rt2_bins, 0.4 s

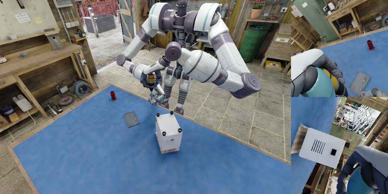R 516 64 197, 97 -10 -20, 13 98 13, 0, tips 24 50 133, 28 66 135, 9 56 78. L 510 63 355, 1 -1 -100, -54 84 -1, 27, tips 22 -32 153, 34 -78 154, 9 -81 154. Base. Camera 1087 481 843, -60 -49 -64, -60 80 -5

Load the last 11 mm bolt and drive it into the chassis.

0 127 128 129 127 127 129 254 128 128 128 128 128 128 128 128 128 128 128 128 128 128 128 231 128 128 128 128 128 128 128 128 128 128 128 128
